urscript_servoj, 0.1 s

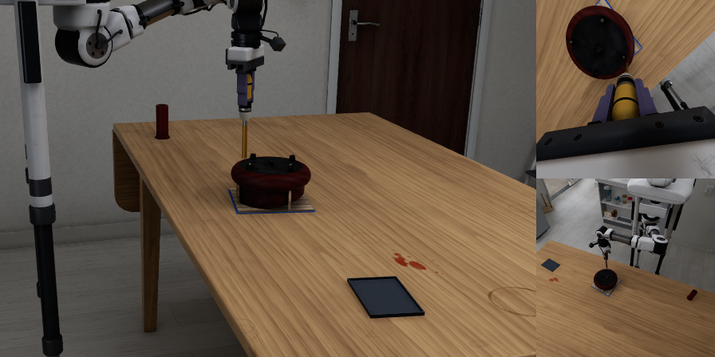R joints -29 109 81 120 69 88 -53, 576 -229 1019, 1 0 -100, -62 -78 0, 29. Torso joints 641. Base. Camera 74 -1849 1347, 31 90 -29, 95 -32 3
servoj([-0.5046, 1.9021, 1.4182, 2.0898, 1.2107, 1.5349, -0.9335])
rq_move(188)
set_torso([0.641])
set_base([0.000, 0.000, 0.0000])

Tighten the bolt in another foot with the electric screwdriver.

servoj([-0.5047, 1.9029, 1.4177, 2.0881, 1.2098, 1.5365, -0.9319])
rq_move(217)
set_base([0.000, 0.000, -0.0001])
